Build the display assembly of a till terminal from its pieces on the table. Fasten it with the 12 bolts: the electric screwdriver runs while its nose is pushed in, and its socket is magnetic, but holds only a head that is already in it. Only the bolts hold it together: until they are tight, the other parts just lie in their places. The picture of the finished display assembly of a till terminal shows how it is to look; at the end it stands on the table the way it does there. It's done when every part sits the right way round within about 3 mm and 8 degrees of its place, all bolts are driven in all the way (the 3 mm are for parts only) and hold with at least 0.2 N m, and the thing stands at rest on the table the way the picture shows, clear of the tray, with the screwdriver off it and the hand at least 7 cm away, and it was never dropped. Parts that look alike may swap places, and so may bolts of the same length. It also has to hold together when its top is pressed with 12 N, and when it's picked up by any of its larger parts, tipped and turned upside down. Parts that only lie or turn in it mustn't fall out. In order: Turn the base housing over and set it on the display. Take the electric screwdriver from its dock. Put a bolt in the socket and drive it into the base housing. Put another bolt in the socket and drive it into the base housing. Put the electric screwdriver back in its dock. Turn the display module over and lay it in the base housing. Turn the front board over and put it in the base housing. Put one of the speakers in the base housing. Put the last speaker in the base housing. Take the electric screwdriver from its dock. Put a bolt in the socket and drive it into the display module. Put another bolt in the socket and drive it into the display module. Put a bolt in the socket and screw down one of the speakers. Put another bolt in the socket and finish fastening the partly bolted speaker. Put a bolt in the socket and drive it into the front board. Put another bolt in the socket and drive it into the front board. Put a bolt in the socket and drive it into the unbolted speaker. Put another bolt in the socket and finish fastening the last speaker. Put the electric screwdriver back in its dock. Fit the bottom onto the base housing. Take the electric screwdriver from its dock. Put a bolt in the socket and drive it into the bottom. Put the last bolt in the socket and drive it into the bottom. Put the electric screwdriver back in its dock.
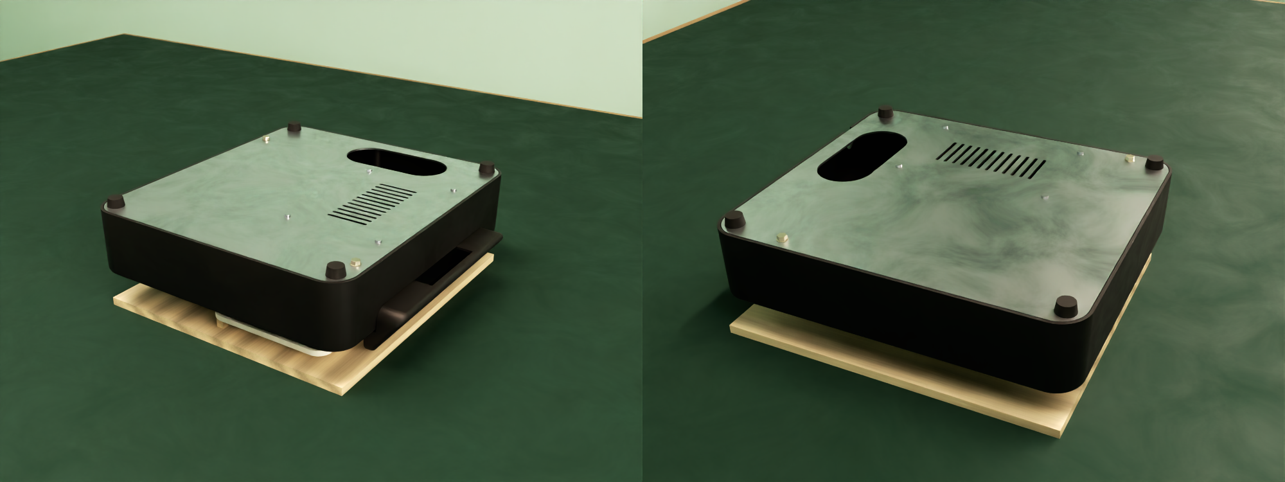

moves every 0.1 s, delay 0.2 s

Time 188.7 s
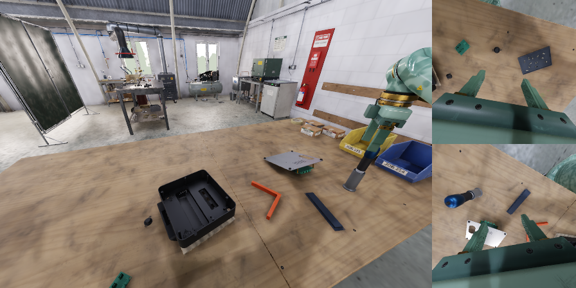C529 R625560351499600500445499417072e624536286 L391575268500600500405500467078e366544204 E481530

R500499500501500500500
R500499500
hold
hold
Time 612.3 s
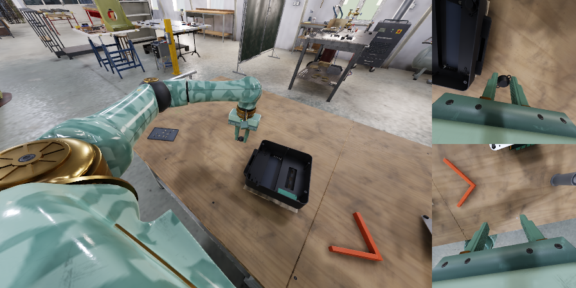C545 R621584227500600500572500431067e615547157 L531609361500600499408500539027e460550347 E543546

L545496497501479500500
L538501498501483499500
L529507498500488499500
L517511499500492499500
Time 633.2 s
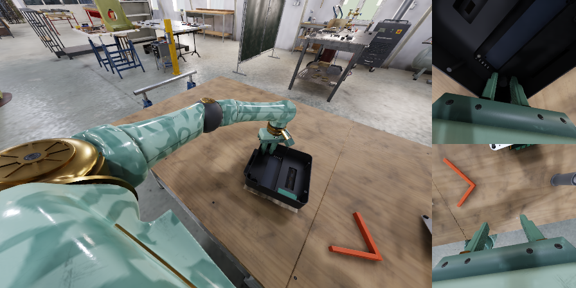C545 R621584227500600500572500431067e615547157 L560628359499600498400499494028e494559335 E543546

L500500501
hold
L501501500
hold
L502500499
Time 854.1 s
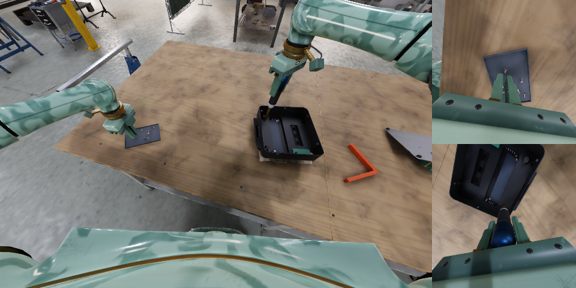C558 R556586358499600501418500443035e595529297 L414626339501600499515501599007e379554279 E503558

hold
hold
hold
hold
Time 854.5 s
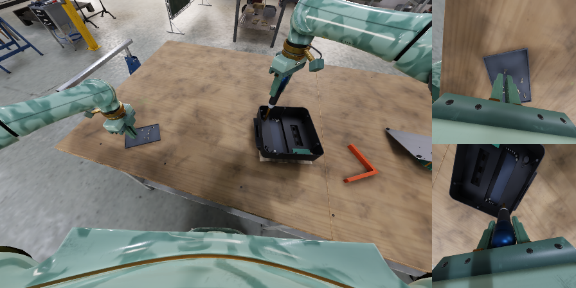C558 R556587358500600501418500443035e595530297 L414627339501600499515501599007e379554279 E503558

hold
hold
hold
R500506499
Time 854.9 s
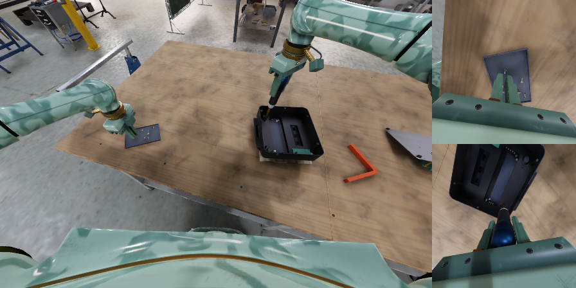C558 R556587358500600501418500443035e595530297 L414627339501600499515501599007e379554279 E503558

hold
hold
hold
hold
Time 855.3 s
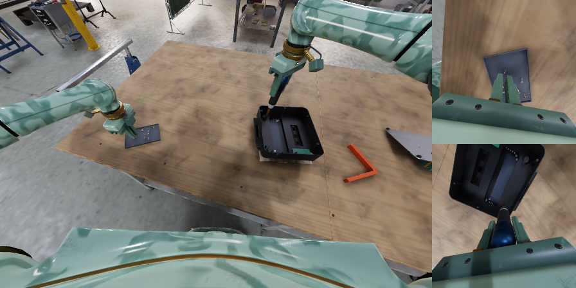C558 R556587358500600501418500443035e595530297 L414627339501600499515501599007e379554279 E503558

hold
hold
hold
hold
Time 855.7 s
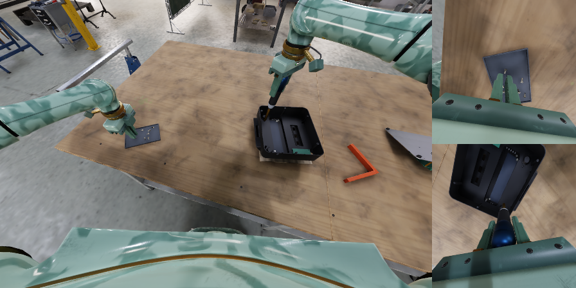C558 R556587358500600501418500442035e595530297 L414627339501600499515501599007e379554279 E503558

L501503500
L501505500
L501506499
L501505499
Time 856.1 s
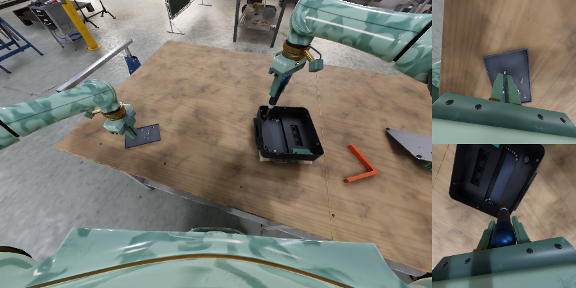C558 R556587358500600501418500443035e595530297 L414627339501600499515501599007e379555279 E503558

L501505500
L500506501
L500506501
L500505501
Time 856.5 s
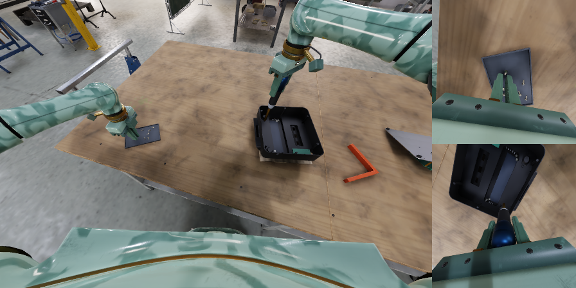C558 R556587358500600501418500443035e595530297 L415630339501600499515501599007e380556279 E503558

hold
L500501500
hold
hold
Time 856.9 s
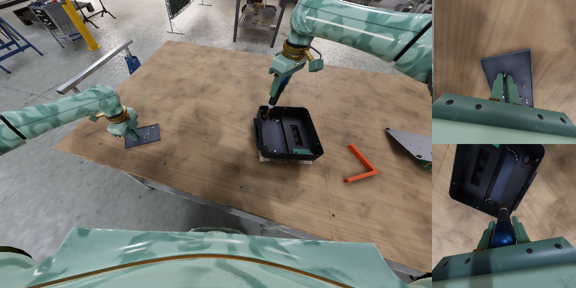C558 R556587358500600500418500443035e595530297 L414632340501600499515501599007e380557279 E503558

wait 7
L500501500
hold
L501501500
L501502500
hold
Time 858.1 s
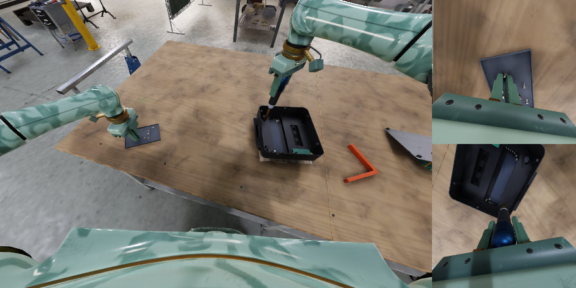C558 R556587358500600501418500443035e595530297 L414632339501600499515501599007e380557279 E503558

R500506500
hold
hold
hold
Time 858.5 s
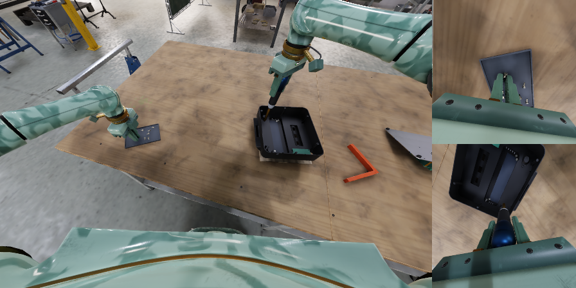C558 R556587359500600500418500443035e595530297 L414632340500600499515501599007e380557280 E503558

Le501506498
hold
hold
L501502500500500500497
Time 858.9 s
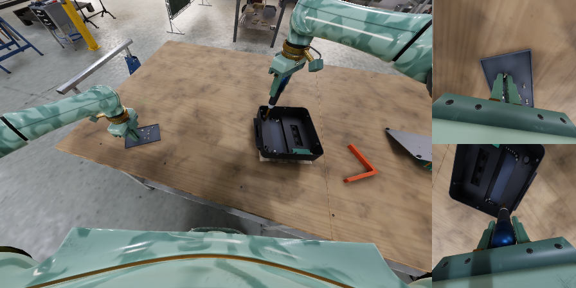C558 R556587359500600500418500443035e595530297 L414632340500600499515501599007e380558279 E503558

hold
L500502500499500500504
hold
hold
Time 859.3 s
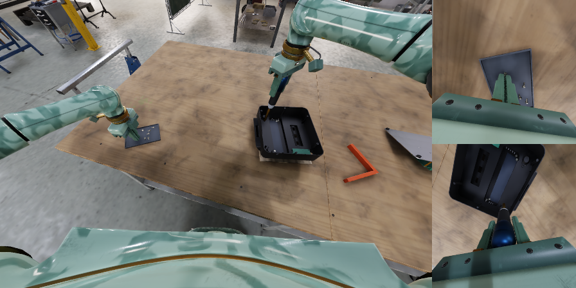C558 R556587359500600500418500443035e595530297 L414632340500600500515500599002e380558279 E503558

hold
hold
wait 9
L500502500500500500495
hold
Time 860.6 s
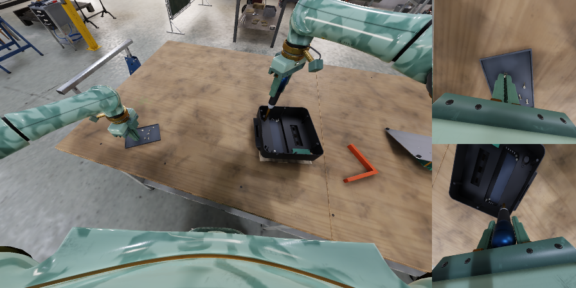C558 R556587359500600500418500443035e595530298 L414632340500600499515501599003e380558279 E503558

hold
hold
hold
hold
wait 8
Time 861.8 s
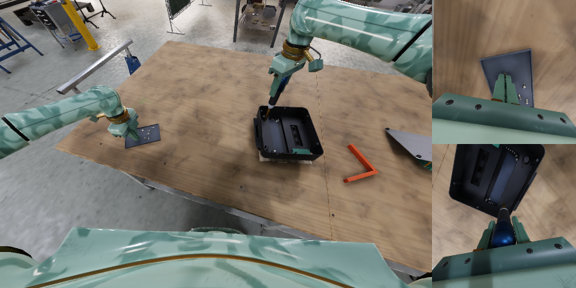C558 R556587359500600500418500443035e595530297 L414632340500600499515501599002e380558279 E503558

hold
hold
hold
hold
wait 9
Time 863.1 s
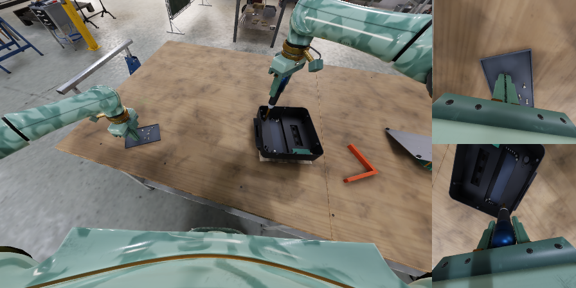C558 R556587359500600500418500443035e595530297 L414632340500600499515501599002e380558279 E503558

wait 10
L500501500
L500498500
L500494500
L502485501501501499500
L505477501501503499500
L514473500503508497500
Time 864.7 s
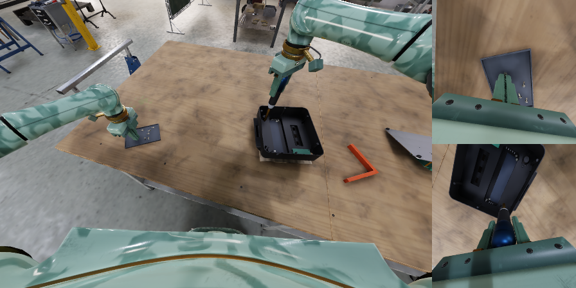C558 R556587359500600500418500443035e595530297 L415630339501600499515501599002e380558279 E503558

L525475500504514494500
L539482500507521491500
L549491499509527490500
L554495497512529489500
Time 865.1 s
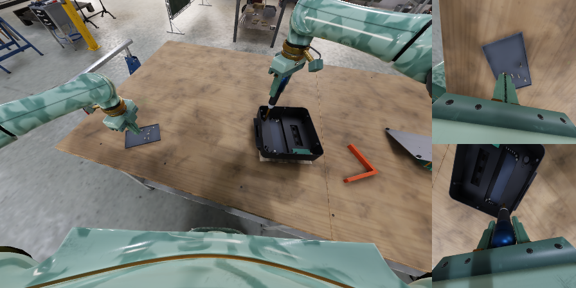C558 R556587359500600500418500443035e595530297 L422620340507600504530494595002e378555278 E503558

L555495495513529489500
L555495495515529490500
L557496496516529490500
L556496496518528491500
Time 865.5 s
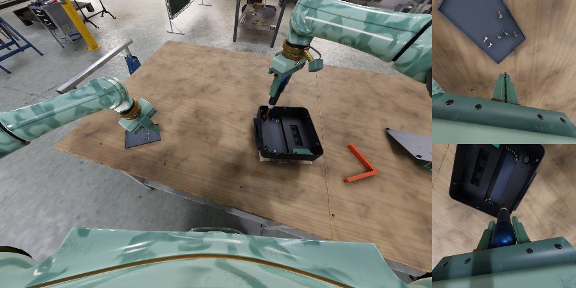C558 R556587359500600500418500443035e595530297 L445617338526596514563472572002e380558279 E503558

L554494496520527492500
L554492497521526493500
L556490498522525493500e516515508
L556491497523524494500
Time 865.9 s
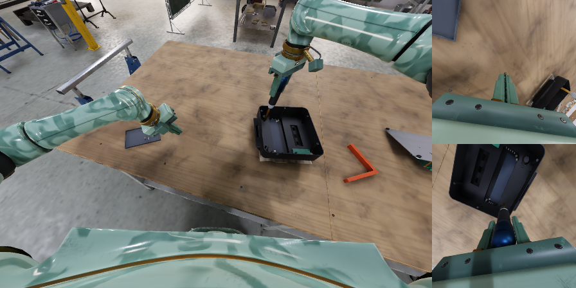C558 R556587359500600500418500443035e595530297 L468615336545586524581450531002e384565280 E503558

L555492497525523495500
L554492497526522495500
L554491497527521496500
L554491496529519497500
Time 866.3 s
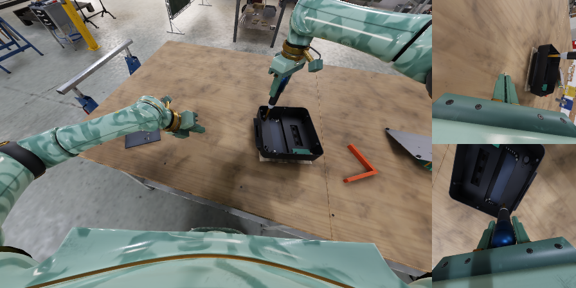C558 R556587359500600500418500443035e595530297 L492611335561572533579441483002e392572284 E503558

L554491496530518497500
L554492497530517497500
L554493498530515498500
L553494497531513498500e538524497
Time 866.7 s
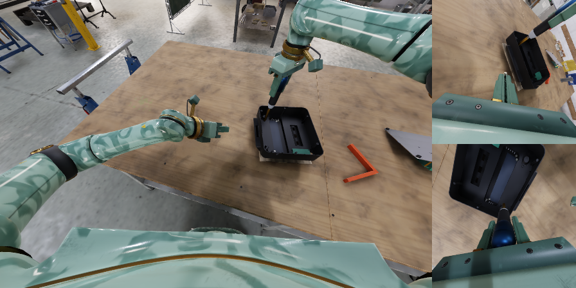C558 R556587359500600500418500443035e595530297 L514607333574554540565455439002e404581286 E503558

L551495495531511498500
L546499497527509499500
L540505499521507500500
L529511502513504499500
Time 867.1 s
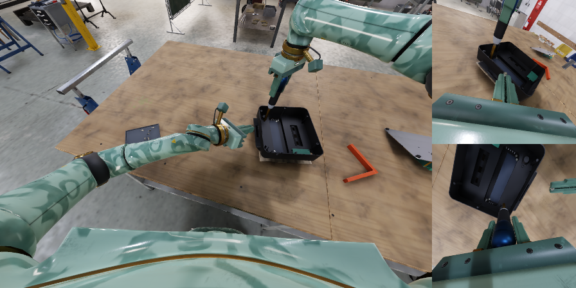C558 R556587359500600500418500443035e595530298 L536604332584533544551486415002e419590287 E503558

L519515502507502499500
L510514502
L504510501
hold
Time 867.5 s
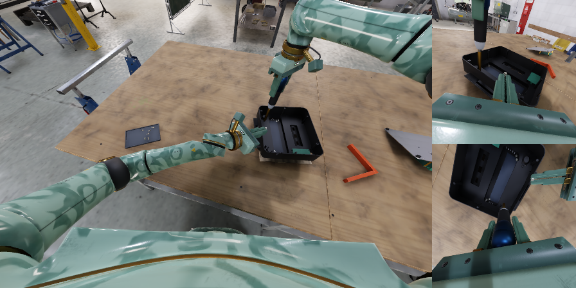C558 R556587359500600500418500443035e595530297 L548609332586524544545501411002e431594285 E503558

L500502500
hold
hold
hold
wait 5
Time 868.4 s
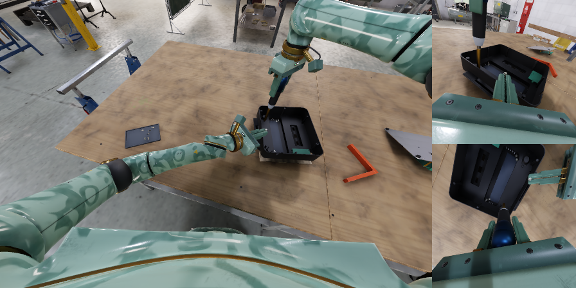C558 R556587359500600500418500443035e595530297 L548611332586525544546501411002e432595284 E503558

L500503500
L500506500
L500506500
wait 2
L500505500
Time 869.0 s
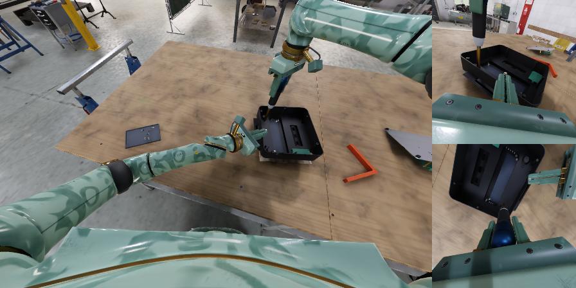C558 R556587359500600501418500443035e595530298 L548611332586523545546501411002e432596284 E503558

hold
L500504500
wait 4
Le497490512
hold
hold
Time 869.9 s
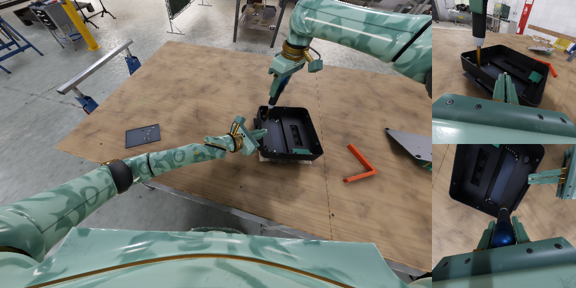C558 R556587359500600500418500443035e595530298 L548611332586524545546501411002e432596284 E503558

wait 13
R500504499
R500503499
R500500500
R500496500
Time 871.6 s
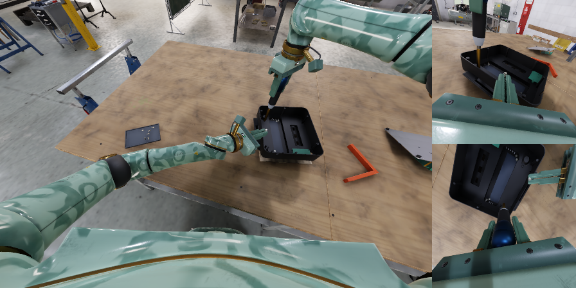C558 R556587359500600501418500443035e595530297 L548611332586524545546501411002e432593287 E503558

R500491499
R500482499
R499473498 L499502500
R494468495 L496496498
